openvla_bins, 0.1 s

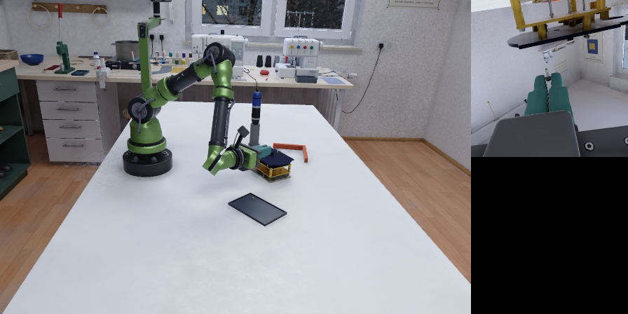R 97 -22 1184, 72 -17 67, -69 -32 65, 6. Camera 571, 4 -91 -41

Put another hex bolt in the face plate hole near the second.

129 131 132 132 134 125 0
